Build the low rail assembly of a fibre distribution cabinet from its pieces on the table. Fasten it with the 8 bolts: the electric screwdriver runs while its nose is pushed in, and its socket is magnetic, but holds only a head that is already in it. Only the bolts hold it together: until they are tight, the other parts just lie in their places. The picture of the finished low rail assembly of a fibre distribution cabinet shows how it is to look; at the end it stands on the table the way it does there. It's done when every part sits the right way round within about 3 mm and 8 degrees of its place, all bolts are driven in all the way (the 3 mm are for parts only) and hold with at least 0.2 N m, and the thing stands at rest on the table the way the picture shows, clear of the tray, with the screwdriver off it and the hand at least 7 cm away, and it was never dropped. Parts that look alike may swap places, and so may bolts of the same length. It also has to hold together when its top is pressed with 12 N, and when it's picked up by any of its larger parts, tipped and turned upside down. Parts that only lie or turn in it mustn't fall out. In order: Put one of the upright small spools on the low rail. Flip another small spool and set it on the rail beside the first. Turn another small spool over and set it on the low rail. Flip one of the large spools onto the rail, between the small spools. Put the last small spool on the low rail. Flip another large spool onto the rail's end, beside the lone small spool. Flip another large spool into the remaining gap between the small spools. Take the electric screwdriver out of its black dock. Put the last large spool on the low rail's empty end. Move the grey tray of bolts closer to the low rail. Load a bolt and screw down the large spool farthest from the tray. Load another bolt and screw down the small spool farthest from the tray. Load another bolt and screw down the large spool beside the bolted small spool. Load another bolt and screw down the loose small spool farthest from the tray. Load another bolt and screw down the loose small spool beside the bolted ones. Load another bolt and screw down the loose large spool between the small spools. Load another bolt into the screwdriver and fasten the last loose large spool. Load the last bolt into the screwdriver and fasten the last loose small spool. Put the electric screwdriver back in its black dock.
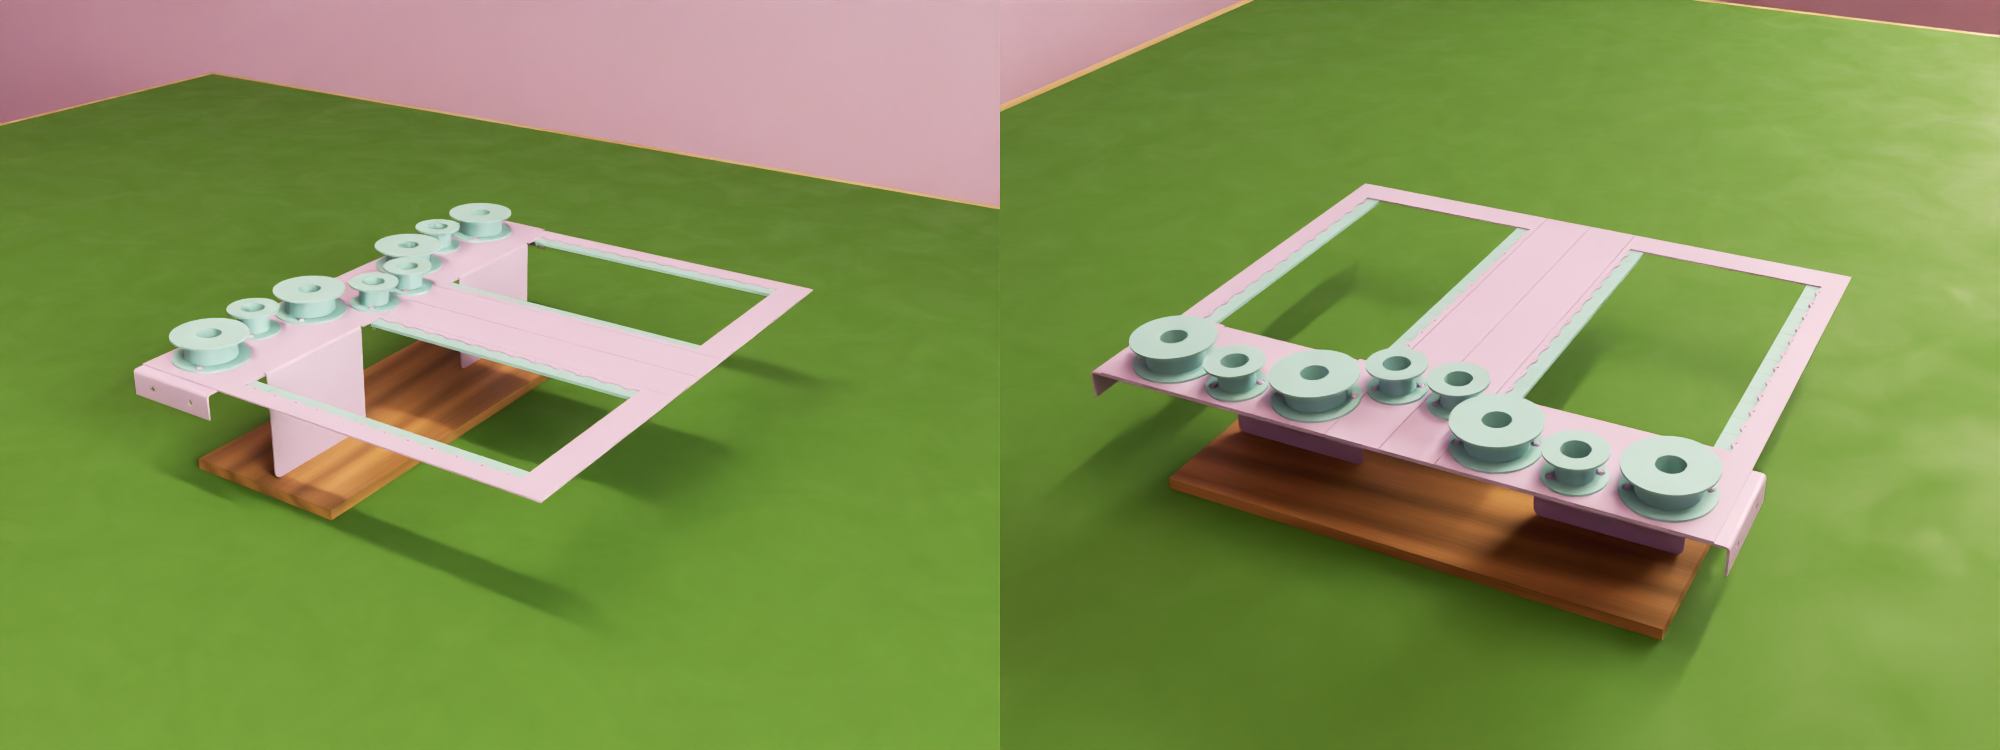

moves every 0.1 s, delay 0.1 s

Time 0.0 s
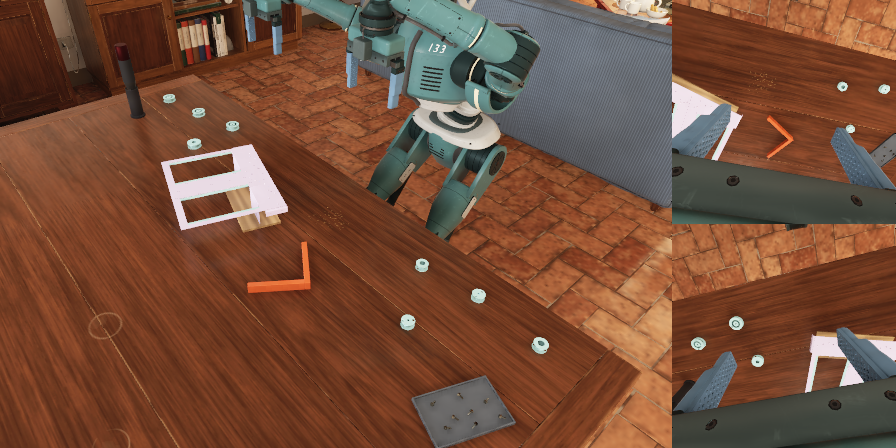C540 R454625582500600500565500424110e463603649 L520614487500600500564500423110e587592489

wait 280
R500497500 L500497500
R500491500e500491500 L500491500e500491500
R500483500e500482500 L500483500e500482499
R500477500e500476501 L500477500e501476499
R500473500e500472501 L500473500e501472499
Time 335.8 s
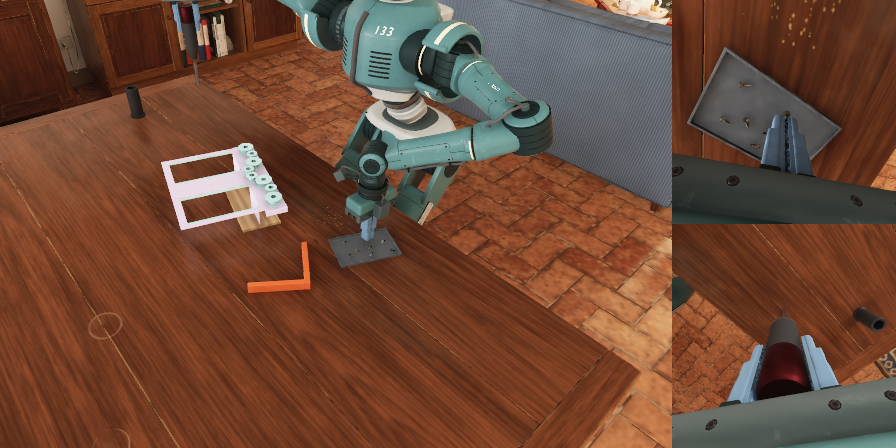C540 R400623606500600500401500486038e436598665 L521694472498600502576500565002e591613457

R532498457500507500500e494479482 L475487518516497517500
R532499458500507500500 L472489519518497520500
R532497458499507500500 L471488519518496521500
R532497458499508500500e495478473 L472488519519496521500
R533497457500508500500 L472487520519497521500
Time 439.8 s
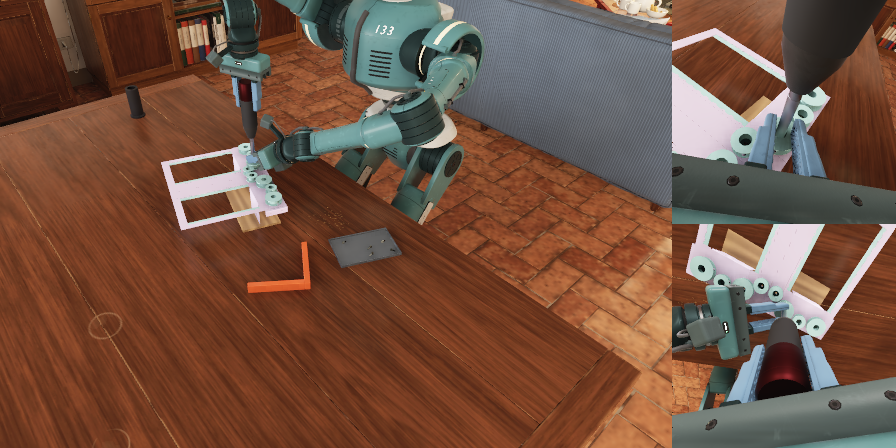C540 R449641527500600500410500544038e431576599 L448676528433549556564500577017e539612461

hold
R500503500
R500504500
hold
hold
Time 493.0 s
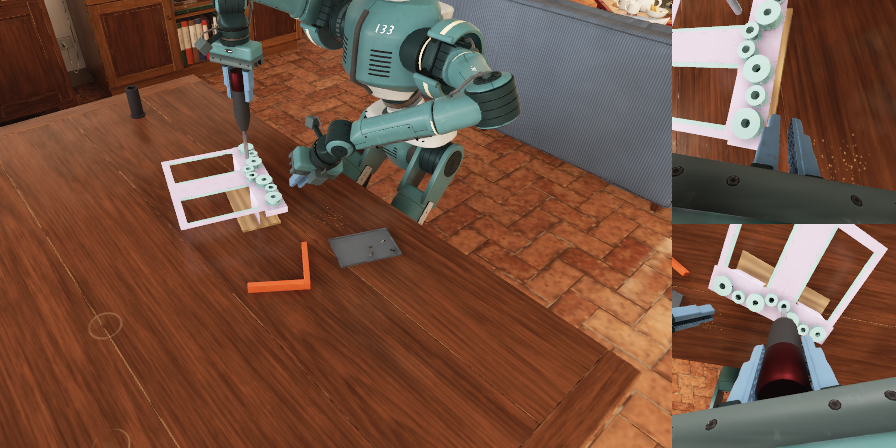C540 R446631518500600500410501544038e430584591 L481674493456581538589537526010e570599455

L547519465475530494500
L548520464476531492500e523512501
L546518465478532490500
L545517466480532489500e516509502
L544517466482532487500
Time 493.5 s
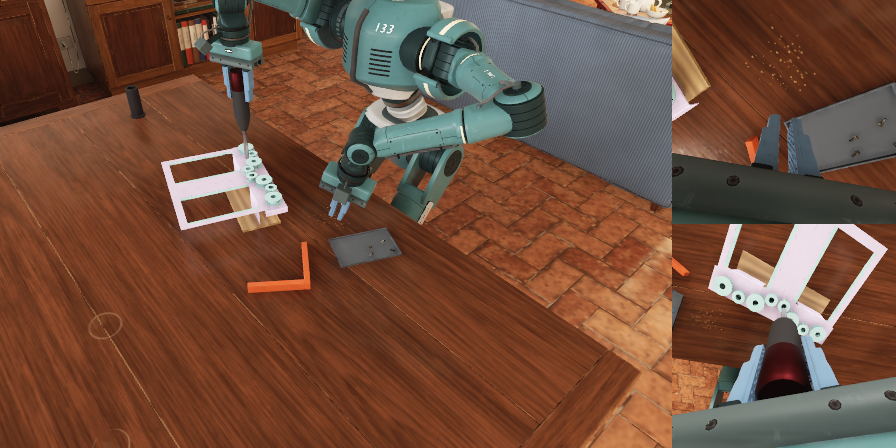C540 R446631518500600500410501544038e430584591 L505684474482597516589523461010e584604456

L542518469485530487500
R500498500 L530518479490521491500
L516517489495511495500e502509500
L506510496498504497500
hold
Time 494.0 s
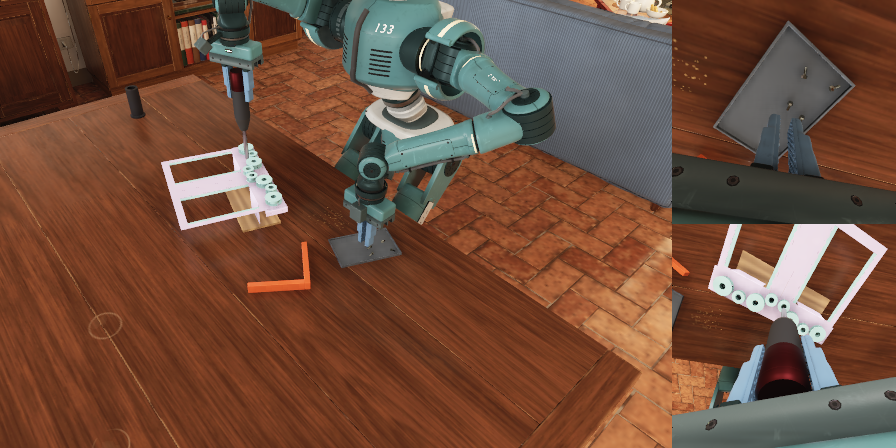C540 R446631518500600500410501544038e430584591 L520692463500600501569500428010e589607456

L500500500
hold
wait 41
L501501501
L503502503500501500500
L506504505500503500500
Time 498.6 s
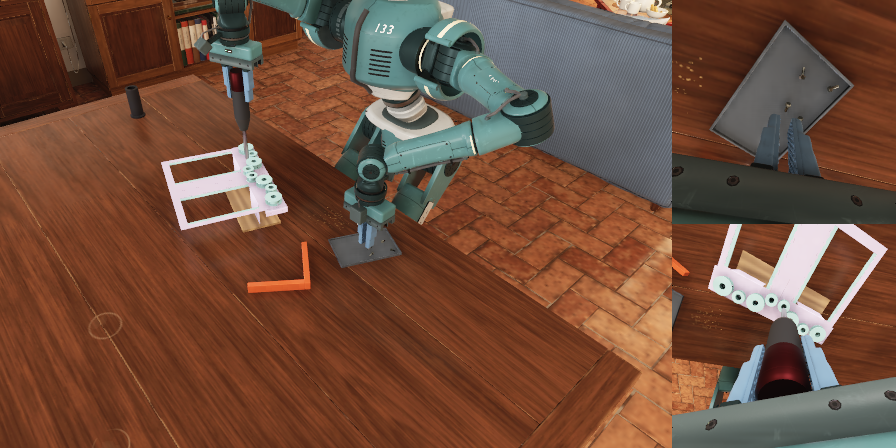C540 R446631518500600500410501544038e430584591 L521693463501600500569500428010e589608456

L508506507500504501500
L509508509500505501500
L508509508500504500500e507509502
Re501499500 L505508504
L502506501e502506500
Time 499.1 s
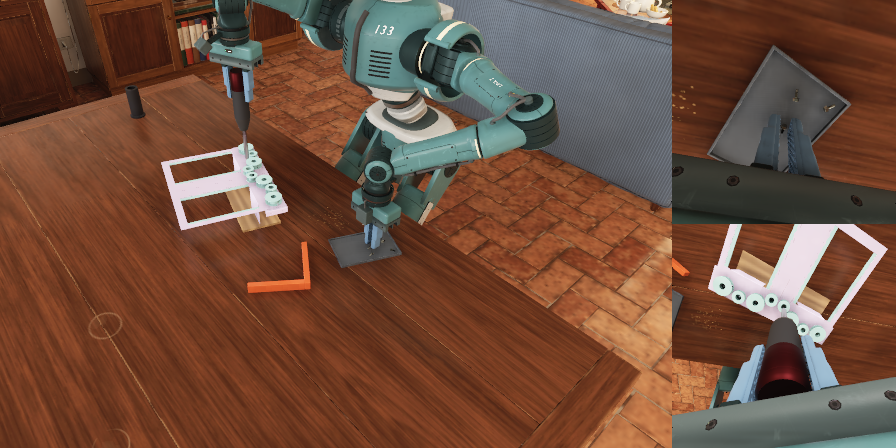C540 R446631518500600500410501544038e430584591 L525697466500600500564500423010e592610457

L500503500
L501503500
hold
L500500500500500500489
hold
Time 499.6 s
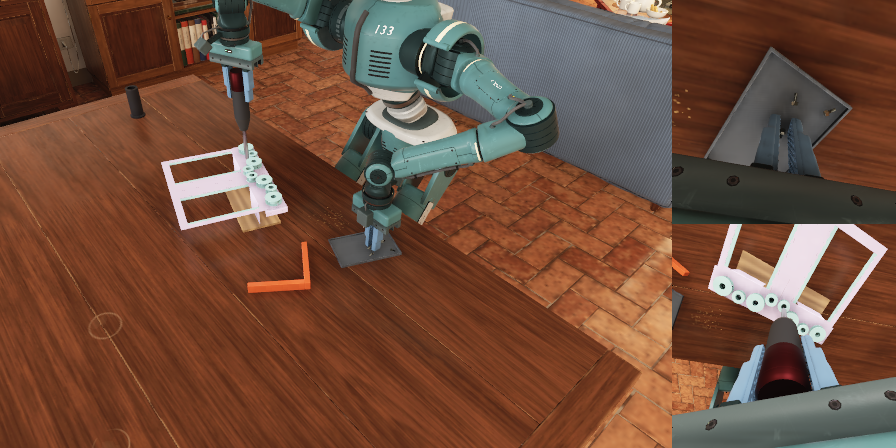C540 R446631518500600500410501544038e430584591 L525698466500600500564500423010e592612457

hold
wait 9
L500500502
L500500504
L499499505
hold
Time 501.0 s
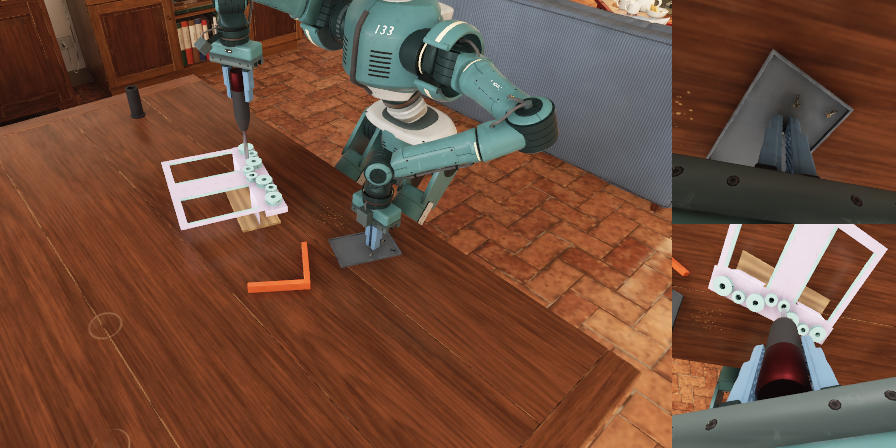C540 R446631518500600500410501544038e430584591 L525698467500600500564500423006e592612457

L500500501500500500515
L501500500500500500505
hold
L500500500
L500498500
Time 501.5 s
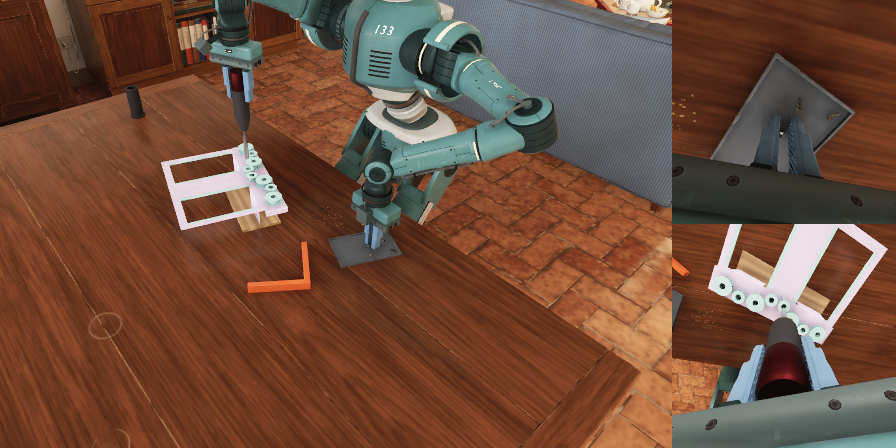C540 R446631518500600500410501544038e430584591 L525698468500600500564500423011e592612457

L500494500
L498489498
L495487496
L492489493500500500503
L490494491
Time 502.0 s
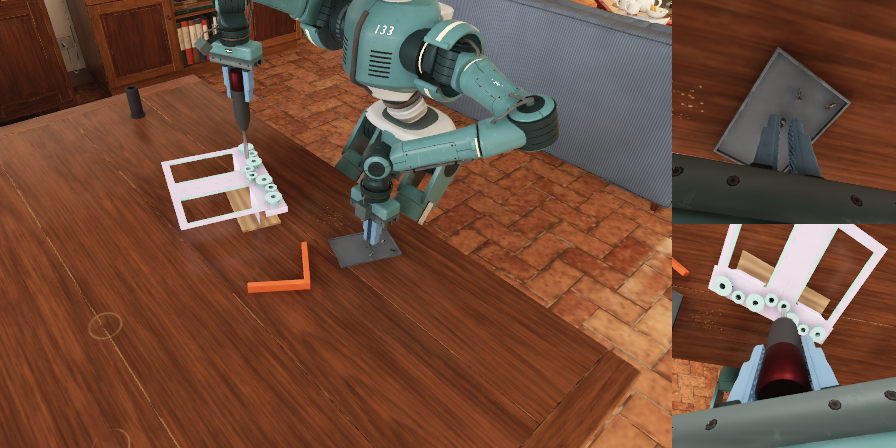C540 R446631518500600500410501544038e430584591 L523694467500600500564500423012e592611457

L491498492500500500496
hold
hold
hold
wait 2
L500500500
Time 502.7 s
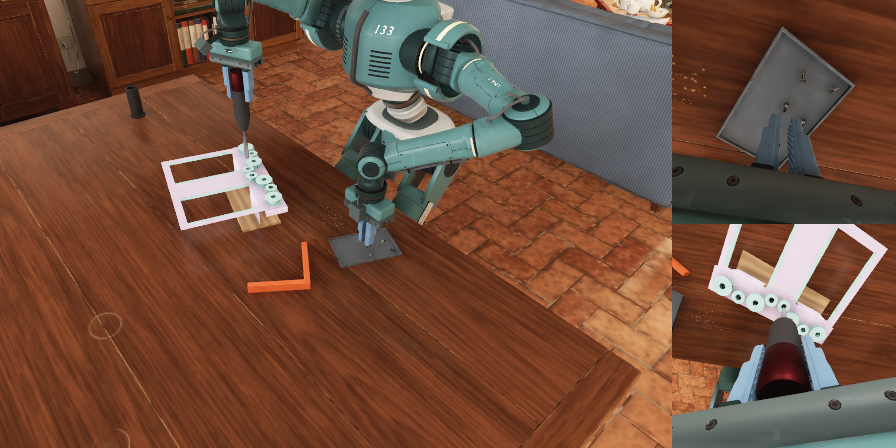C540 R446631518500600500410501544038e430584591 L520693464500600500564500423010e590610456

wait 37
L500504501
L501508502
L502511502
L502511501
L501508501
L500505500
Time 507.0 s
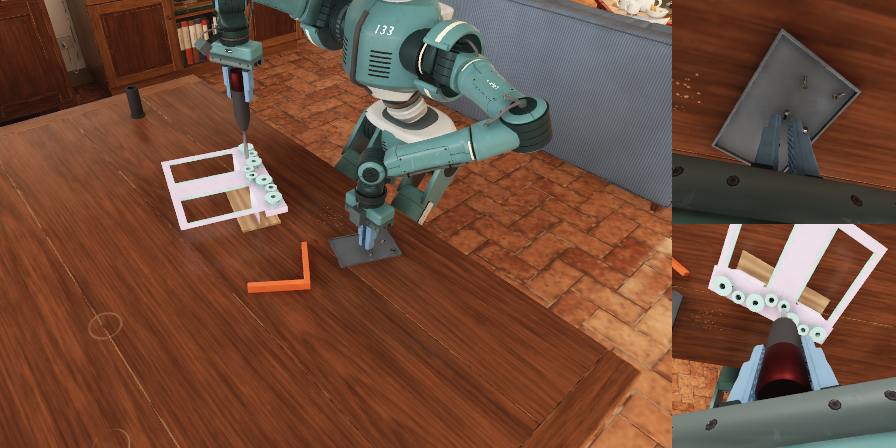C540 R446631518500600500410501544038e430584591 L521697465500600500564500423010e589612456

hold
L500501500
L500500500500500500490
hold
L500500500
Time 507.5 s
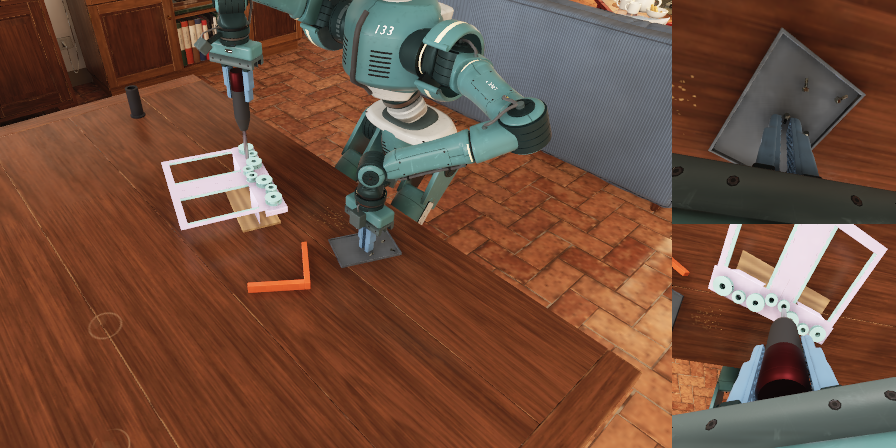C540 R446631518500600500410501544038e430584591 L521698465500600500564500423004e588612456

hold
hold
hold
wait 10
R505497498 L500495500
R512494494 L500488500
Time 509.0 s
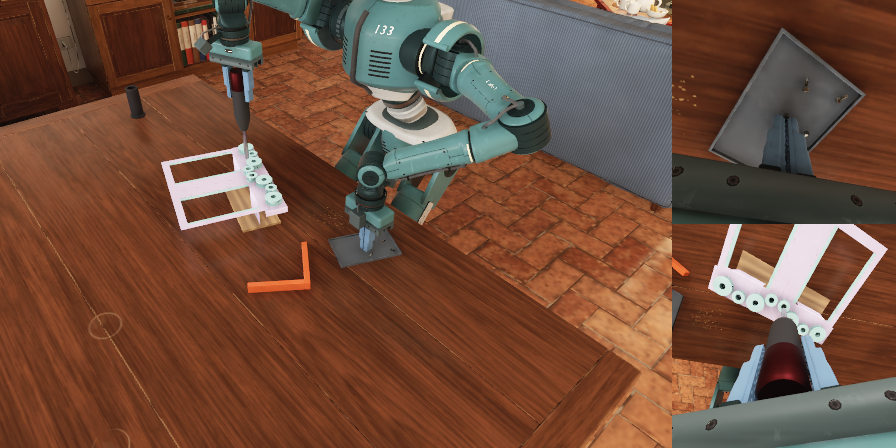C540 R446631518500600500410501544038e430584591 L521698465501600500564500423002e588612456

R524489488 L497482503502496503500
R536484484 L492479508505489506500
R544481481 L486482513510481510500
R546480480 L481487517516474513500
R541483481 L478490521520471513500e512502504
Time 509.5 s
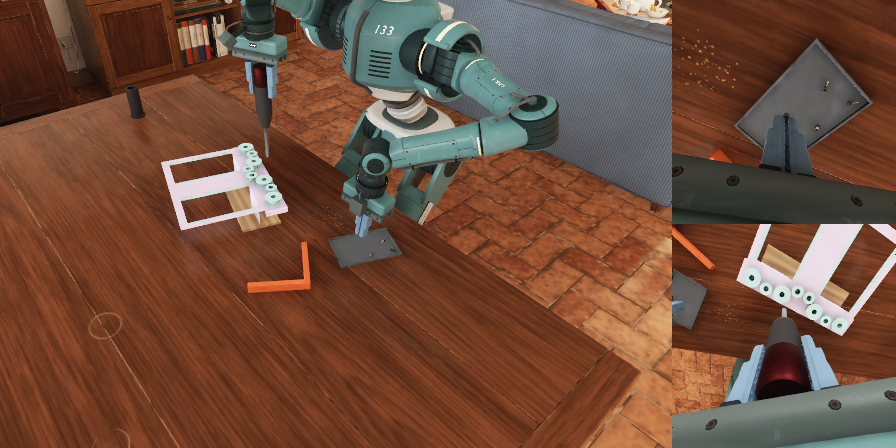C540 R463624510500600500410500544038e437580582 L516689469489599510577515438002e593611457

R534487484 L477491522521471513500
R522493490 L477491521523472511500
R511497496 L478491520525473510500
R503500500 L477489520527474508500
R500501501 L477488520529475507500
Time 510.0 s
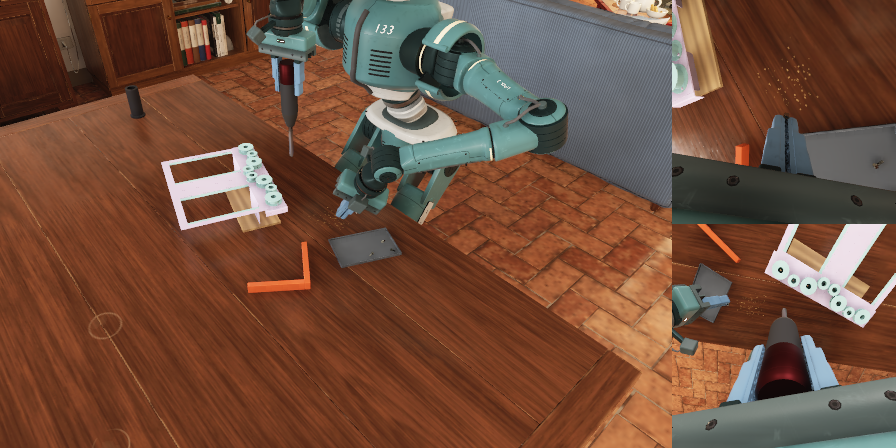C540 R476620504500600500410500544038e446576572 L504684480459584535589545497002e598613459

R500502501 L477487520531477506500
R500501500 L478488520532479504500
R500501501 L478487521533481503500
R500501501 L479487520534483502500
R500502500 L479487520535485502500
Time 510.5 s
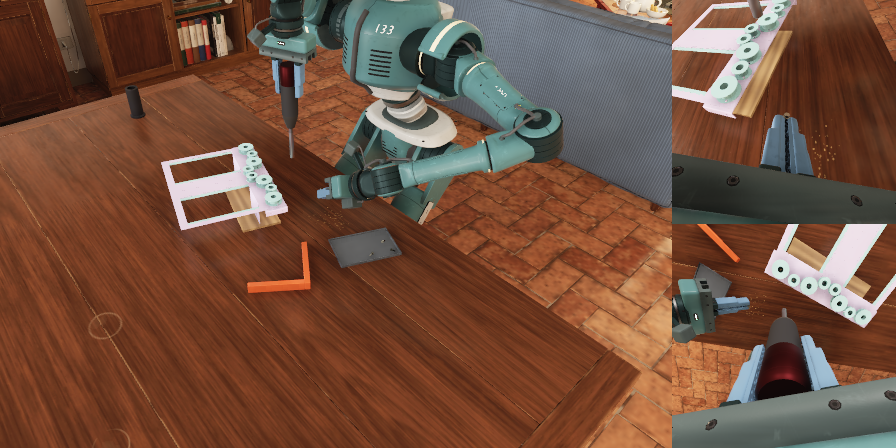C540 R476622504500600500410501544038e445577572 L492677491436553555576534556002e598618459

R501502500 L479486519535487501500
R501501500 L479489518528491500500e486518498
R500500500 L478493518519495500500
L480496515510498501500
L485498511
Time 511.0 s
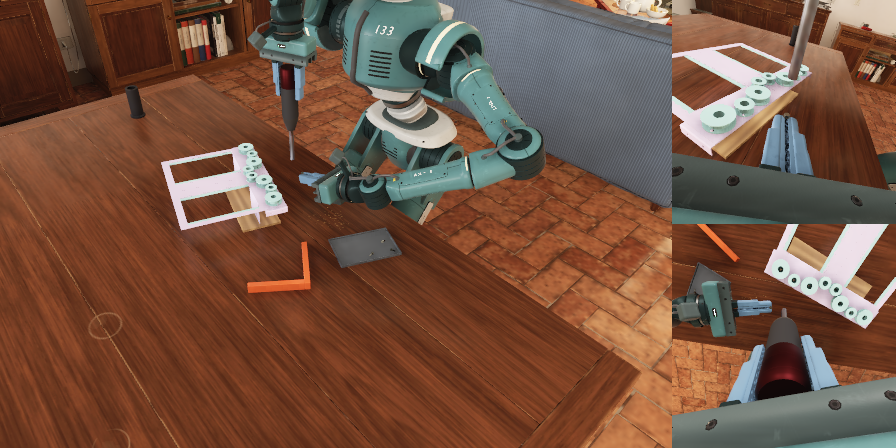C540 R476623504500600500410501544038e445578572 L481672501426524562564500577002e591628458

L492499506
hold
L500500501
hold
R500499501
hold
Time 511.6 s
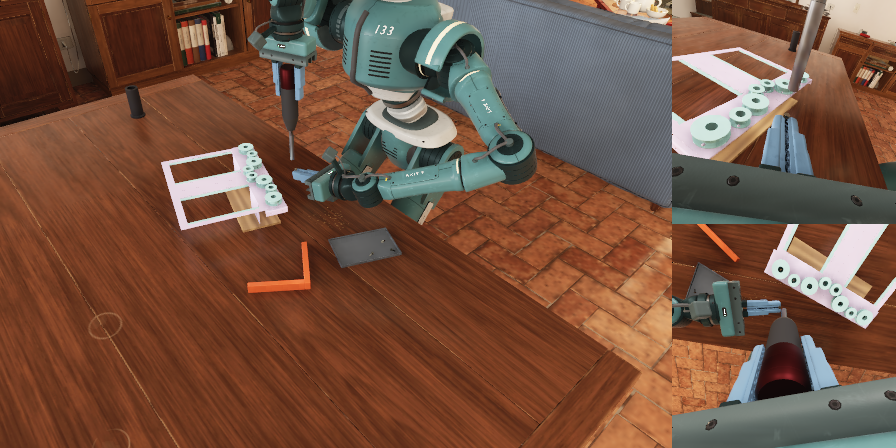C540 R476623504500600500410501544038e445578572 L478672503425523562564500577002e588630458

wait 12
R501500499
R502502499
R503505498
R504507498
R504508498
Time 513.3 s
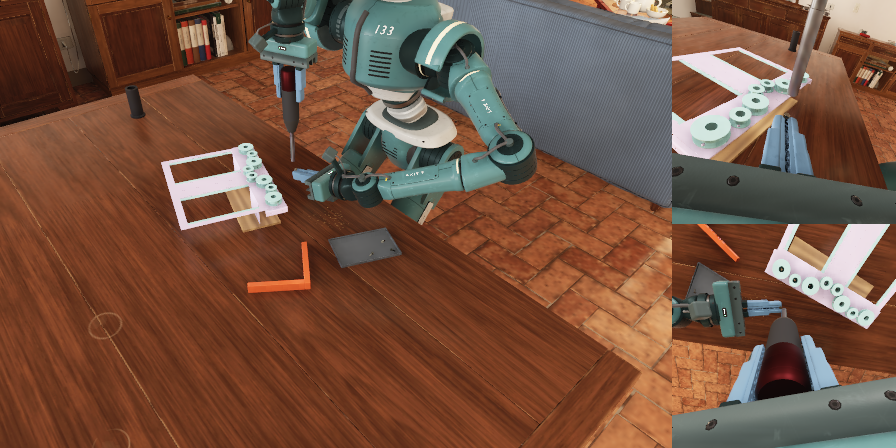C540 R476624504500600500410501544038e445578572 L478672503425523562564500577002e588630458

R503507498
R501506498 L500499500
R500504499
R500503500500494500500
R501501501500483500500
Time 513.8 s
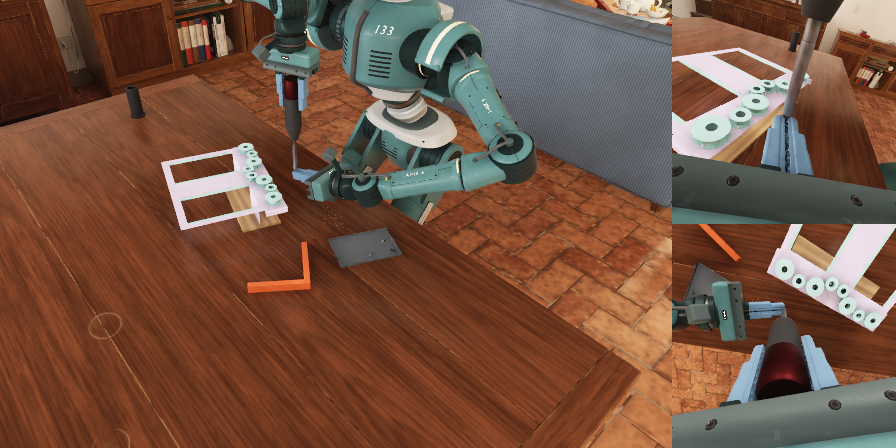C540 R477628503500600500410501544038e445580570 L478672503425523562564500577002e588630458

R500500501500473500500
R500499500501467500500
R500500500501465500500e499504497
R501500500500464500500
R501500500500463500500
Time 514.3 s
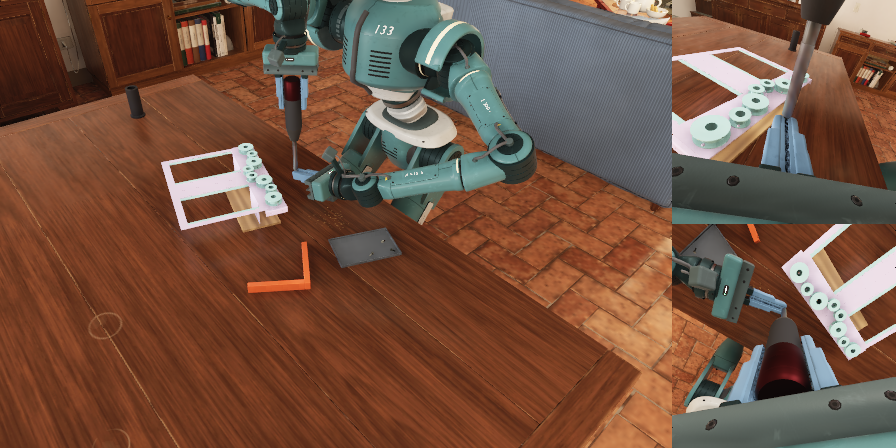C540 R478629503501600500400501498038e444582570 L478672503425523562564500577002e588630458

R500500500500463500500
R500500500500463500500
R500500500500464500500
R501499500500464500500
R501499499500463500500
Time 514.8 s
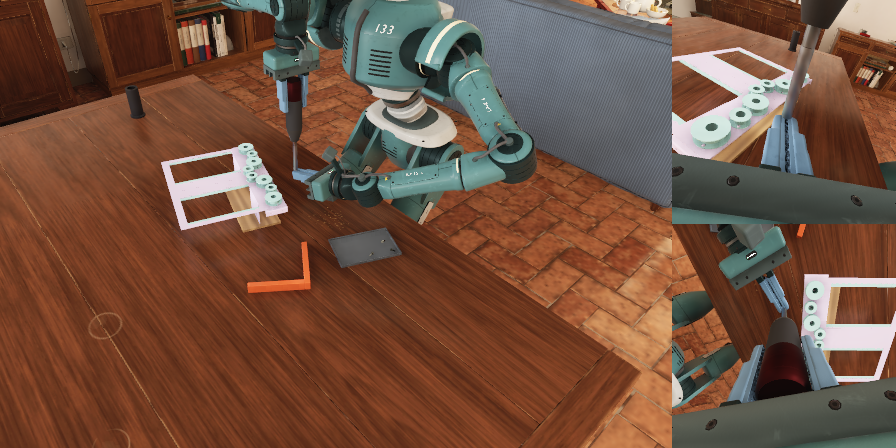C540 R478629503500600500423500436038e443586568 L478672503425523562564500577002e587630458

R501499499500463499500
R500499499500463499500
R501499500500469500500
R501498500500478500500
R500498501500487499500
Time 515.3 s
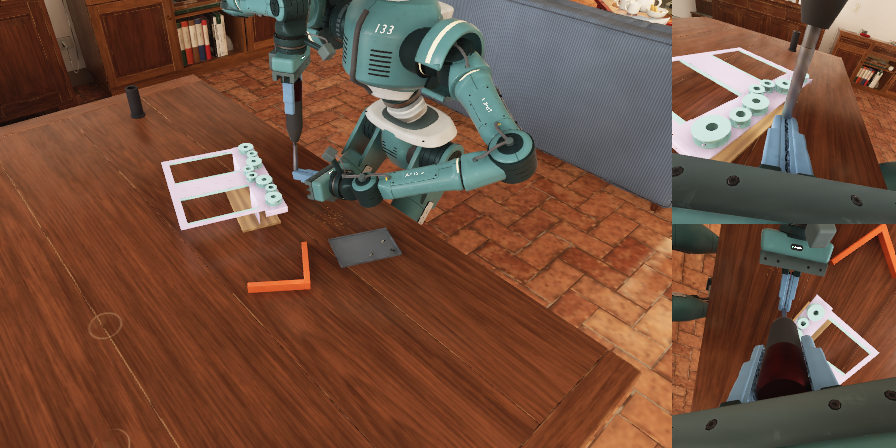C540 R478629502500600501477501403038e443589567 L478672503425523562564500577001e588630458

hold
R500498500
hold
hold
hold
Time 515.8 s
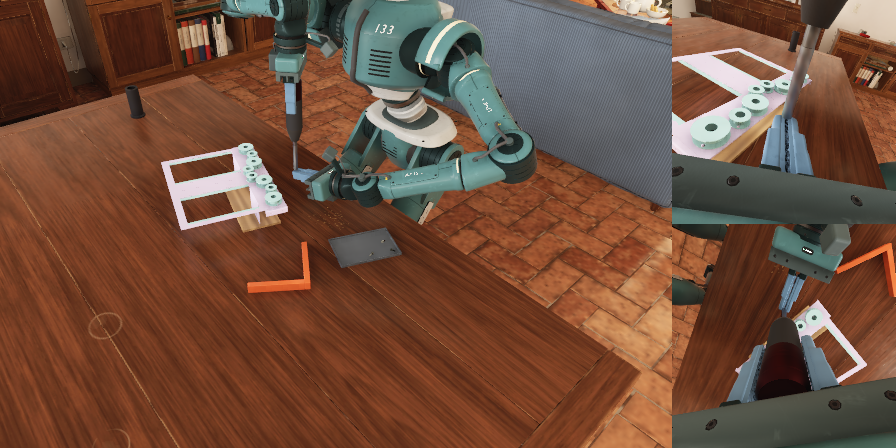C540 R478629503500600501489501401038e443589567 L478671503425523562564500577002e588630458

hold
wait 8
L500501500500500499515
hold
R500497501 L501500500
R500494501 L502500499
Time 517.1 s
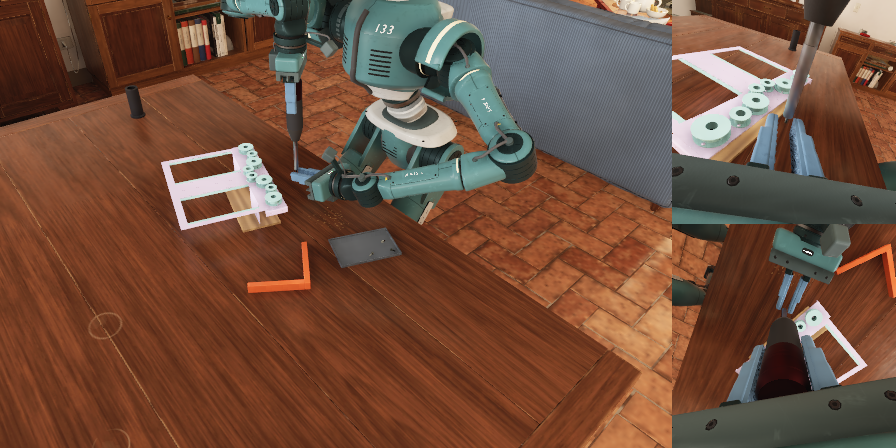C540 R478629502501600501489501401038e443589567 L478672503425524562564500577017e587630458

R497493501500505500500 L505500496
R490494503500518500500 L508500493
R482497505500532500500 L510500492
R477500506500542501500 L507500494
R475503507500547501500 L504500497
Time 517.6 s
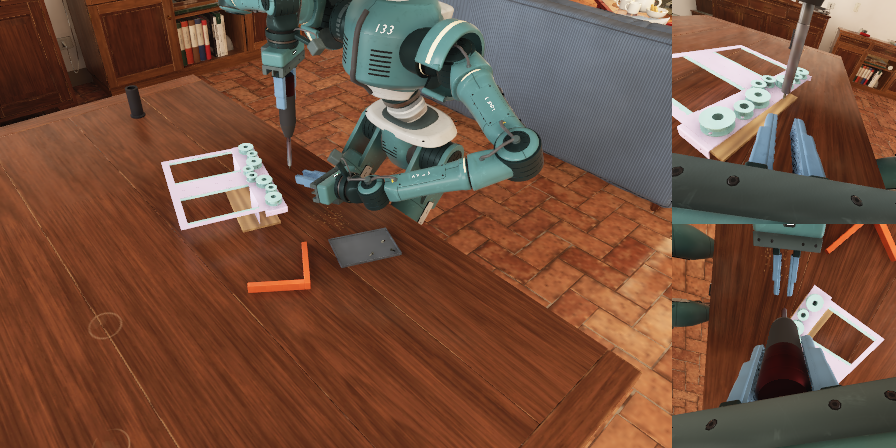C540 R473627504501600500457501410038e441588570 L481672500425524562564500577017e591629458

R474503508500550500500e489494517 L502500499
R474503509500550500500
R474503508500550500500
R475505507500548500500
R476504507500545500500
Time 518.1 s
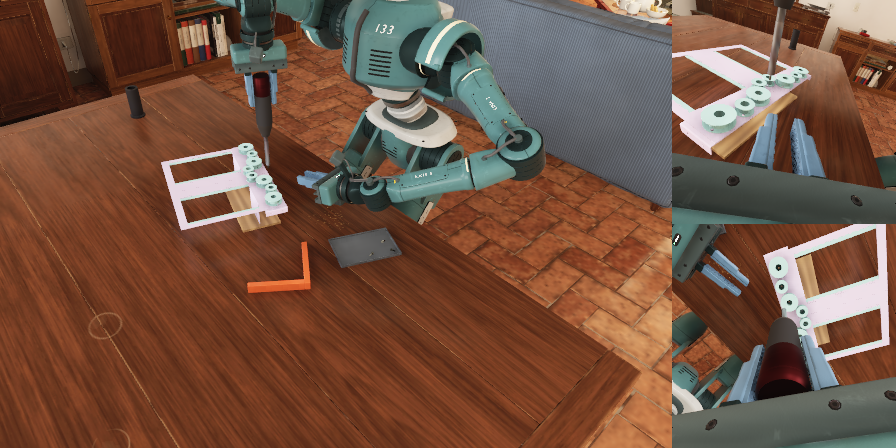C540 R459630508501600500402501478038e436586578 L482672500425524562564500577017e592628459

R479503507500540501500 L497500501499500499500
R483503506500533501500 L488500502496500496500
R488503504500525500500 L476499505493500492500
R491504503500517500500 L462498507491500488500
R494504502500510500500 L454497508490500487500
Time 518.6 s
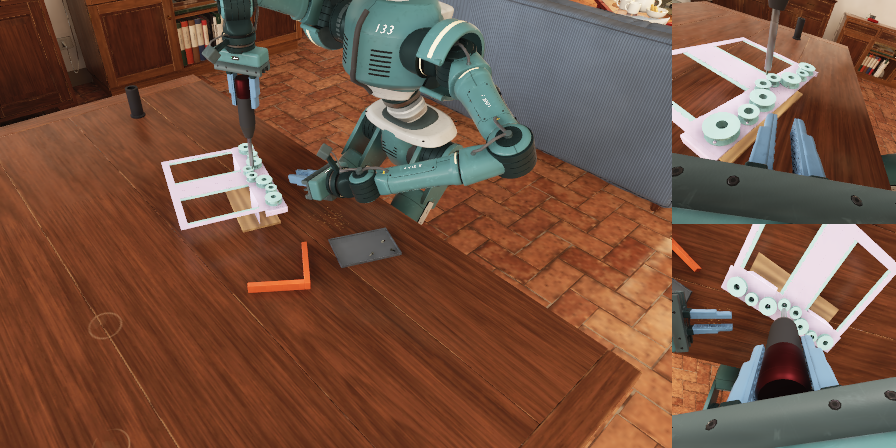C540 R450632511500600500408500538038e432586583 L475672501428534561564500577017e586626457

R497504501500505500500 L453498508491499489500e435460496
R500503500 L462500506494499493500
R501502499 L479505504
R501503499 L494510501499500499500
hold
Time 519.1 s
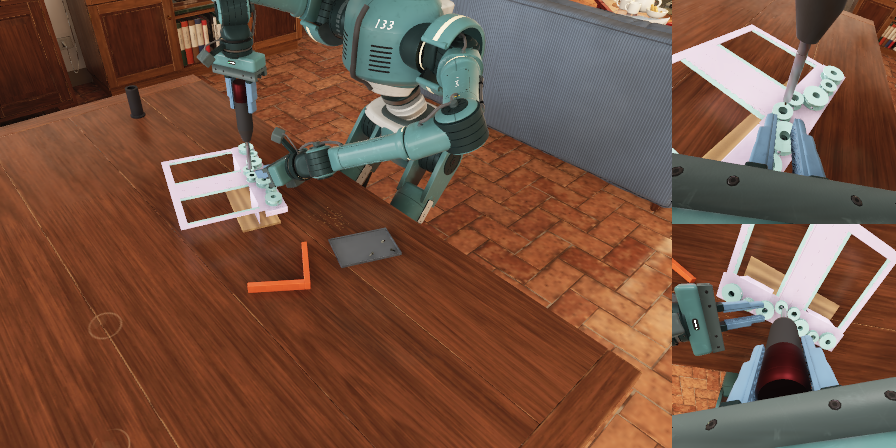C540 R448635511500600500411500545038e431585584 L457673505433549556564499577017e559612455

hold
hold
hold
L500500500
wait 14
R501500500 L498500501
R501501499 L496500504
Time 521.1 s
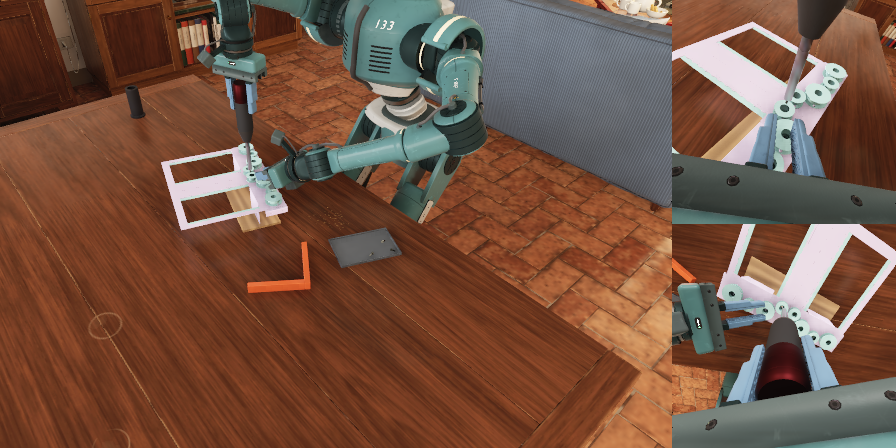C540 R449635511500600500410500544038e431585584 L457673505433550556564500577017e558613455

R501502498 L493501507
R502503497 L491503509
R502505498 L489504510
R501506499 L488503510
R500505500 L490502508
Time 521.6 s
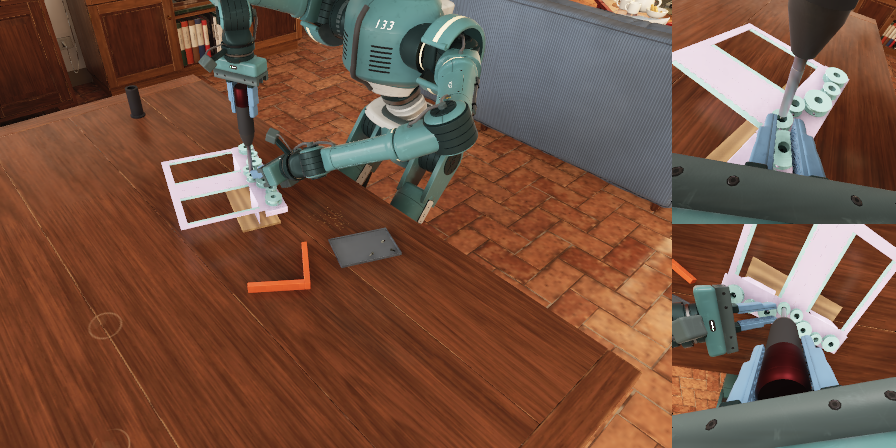C540 R449637510500600500410500544038e431586583 L453674509433550556564500577017e553614456

R500503500 L492503507
R500502501 L495504505
R500502501 L497504503
R500504501 L499503501
R500505501 L500502500
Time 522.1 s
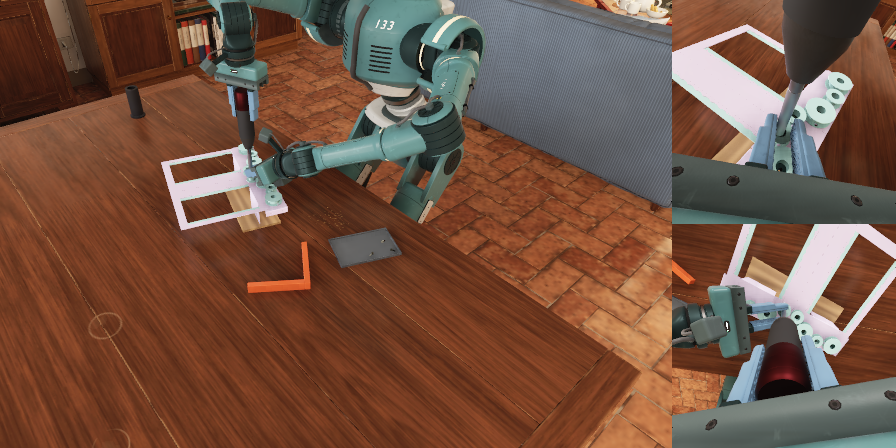C540 R449639510500600499410501544038e431587583 L449676512433550556564500577017e548615457

L500503500
R500504501
R500502500
hold
hold
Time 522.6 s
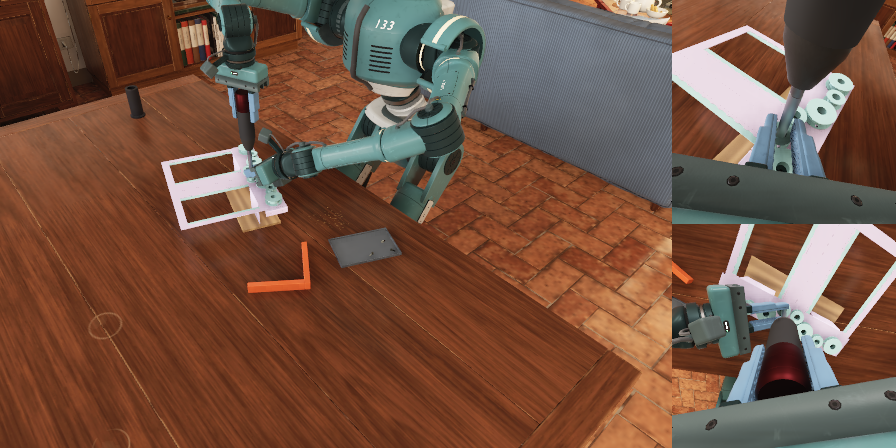C540 R449640510500600500410500544038e431588583 L449676512433549556564500577017e548616458

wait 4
R500500500
R500499499
hold
hold
hold
R500499499
R500500499
hold
R500501500
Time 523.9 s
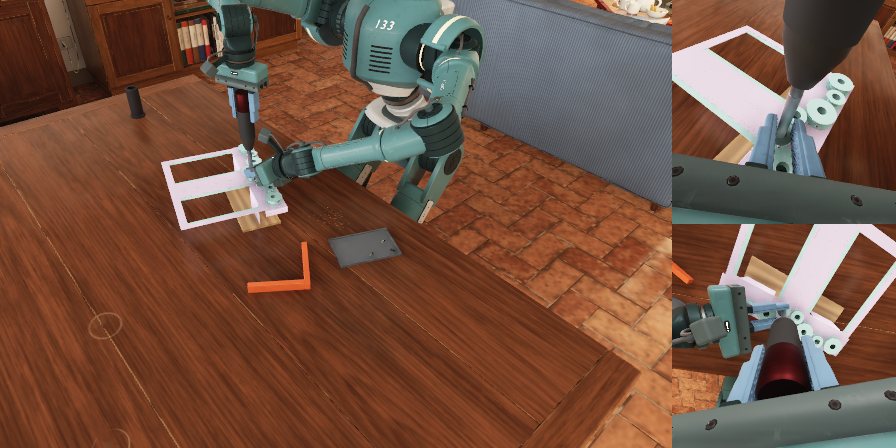C540 R449640510500600500410500544038e431588583 L449676512433549556564500577017e548616458

hold
hold
R500502501
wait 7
R500500500
R499499499
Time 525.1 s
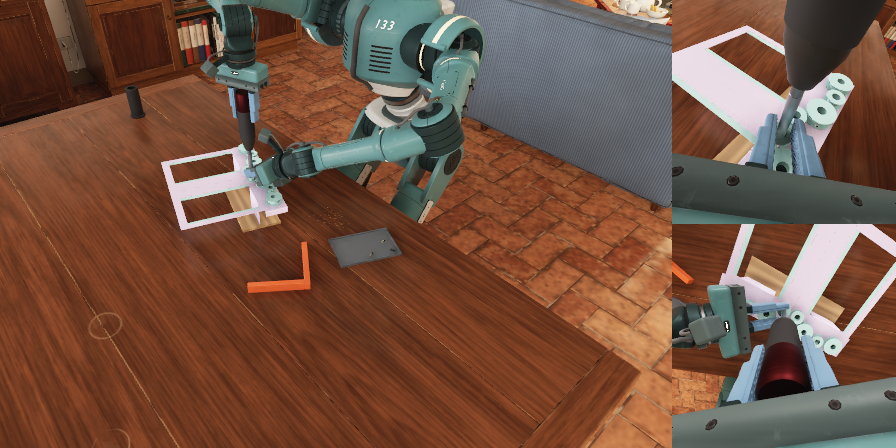C540 R449640510500600499410500544038e431588583 L449676512433549556564500577017e548616458

hold
hold
hold
R500500500
R500501500
hold
R500502500
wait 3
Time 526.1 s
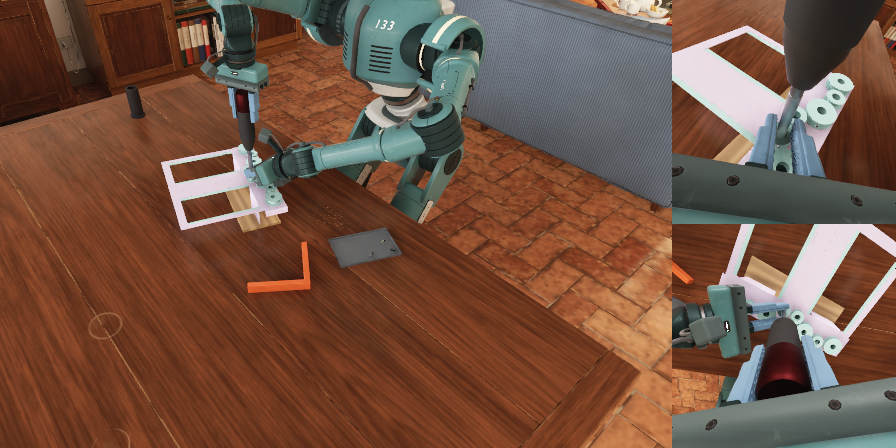C540 R449640510500600500410500544038e431588583 L449676512433549556564500577017e548616458

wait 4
R500501499
R500499499
hold
R500499500
hold
hold
R501499500
hold
R501500500
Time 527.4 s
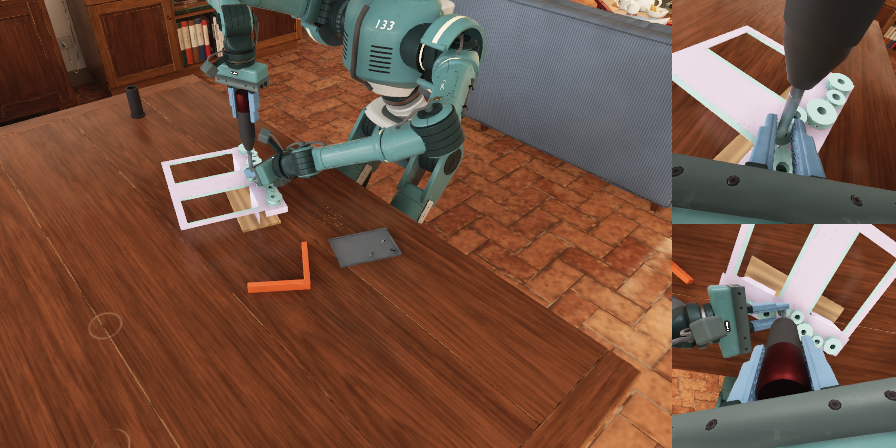C540 R450640510500600500410500544038e431588583 L449676512433549556564500577017e548616458

R500500500
R500501500
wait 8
R499501499
R499500500
R499500500
hold
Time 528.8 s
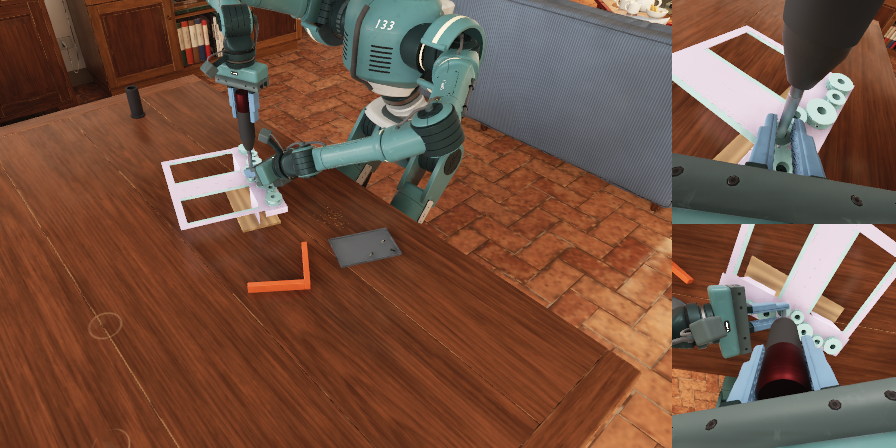C540 R449640510500600500410500544038e431588583 L449676512433549556564500577017e548616458

hold
hold
R499501500
hold
R500502500
R500503500
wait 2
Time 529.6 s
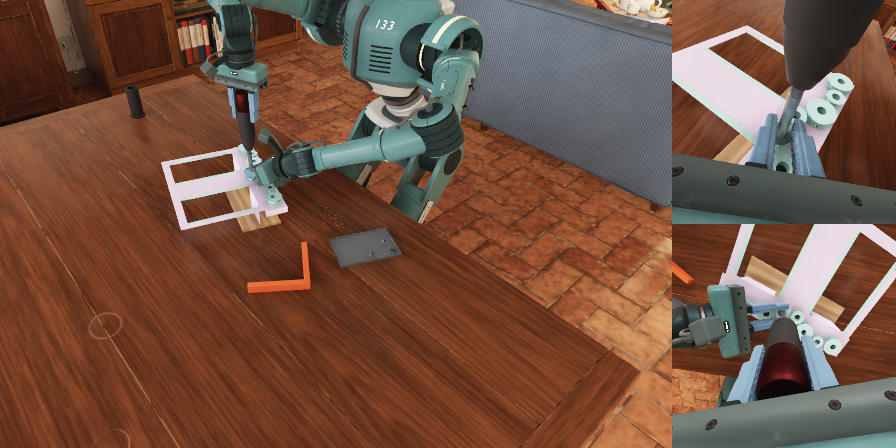C540 R449640510500600500410501544038e431588583 L449676512433549556564500577017e548616458

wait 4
R500501500
R500500500
R500499500
R500499500
hold
R499499500
hold
R499500499
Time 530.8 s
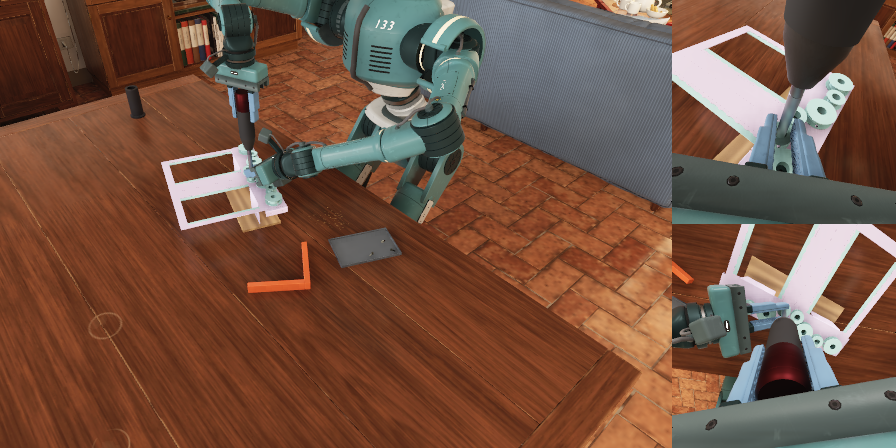C540 R449640510500600500410500544038e431588583 L449676512433549556564500577017e548616458

hold
hold
R501499500
R501500500
hold
hold
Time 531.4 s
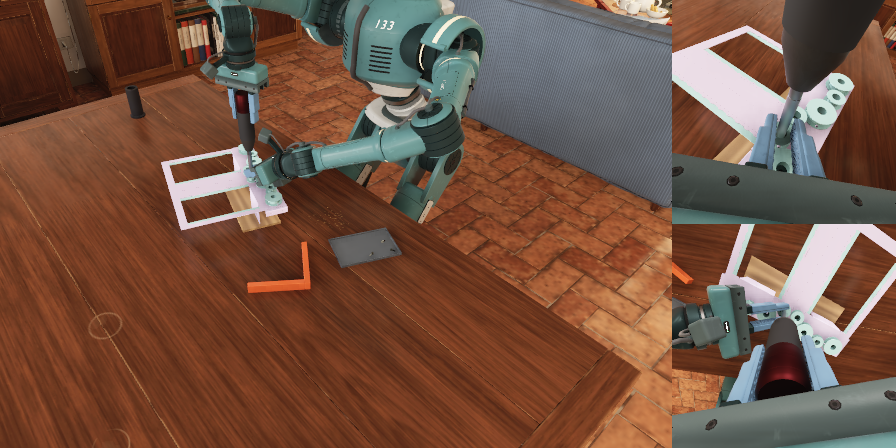C540 R449640510500600500410500544038e431588583 L449676512433549556564500577017e548616458

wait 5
R500501500
R500503500
R500505500
R500506500
hold
hold
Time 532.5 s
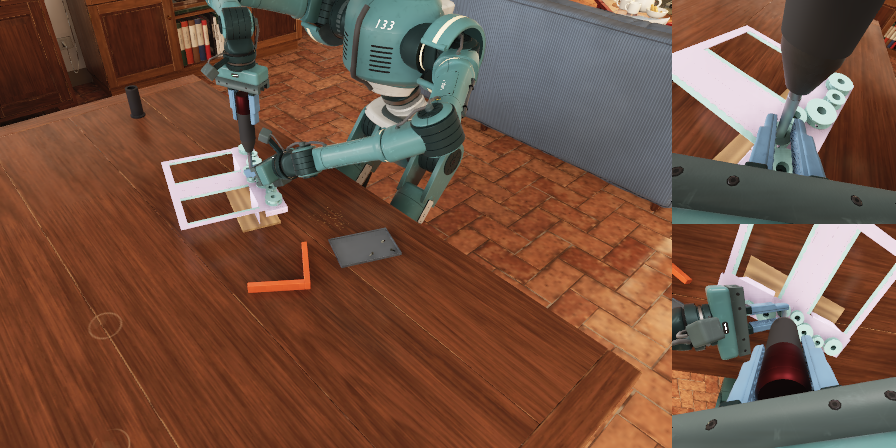C540 R449641510500600500410500544038e431588583 L449676512433549556564500577017e548616458

hold
R500504499
hold
R500505500
hold
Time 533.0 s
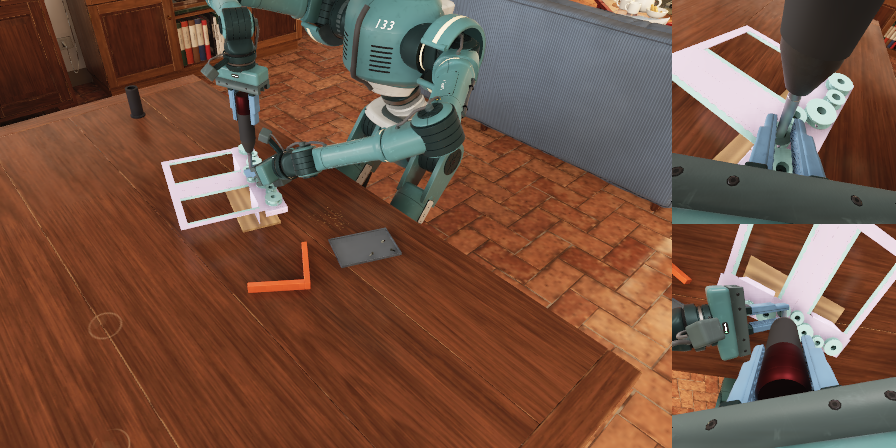C540 R449641510500600500410500544038e431588583 L449676512433549556564500577017e548616458

hold
hold
hold
R500505499
hold
